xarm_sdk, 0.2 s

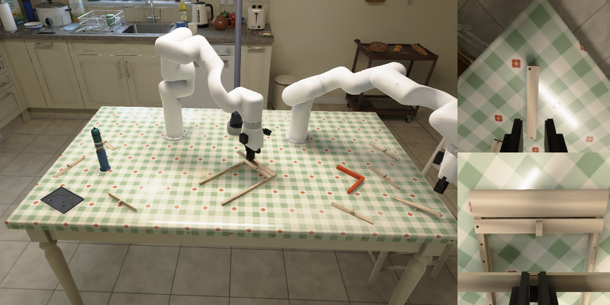R 381 69 107, 0 0 -100, 76 65 0, 7. L 604 759 150, -1 0 -100, 74 -67 -1, 20. Camera 1507 13 891, -82 -3 -57, -4 100 1
right.set_servo_cartesian([381.1, 69.1, 107.4, -179.8, -0.1, 130.3])
right.set_gripper_position(64)
left.set_servo_cartesian([604.5, 758.8, 150.1, -179.6, 0.1, 47.7])
left.set_gripper_position(190)

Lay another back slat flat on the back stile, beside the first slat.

right.set_servo_cartesian([378.3, 79.9, 95.2, -180.1, 0.0, 130.6])
right.set_gripper_position(0)
left.set_servo_cartesian([604.6, 758.8, 150.3, -179.7, 0.1, 47.7])
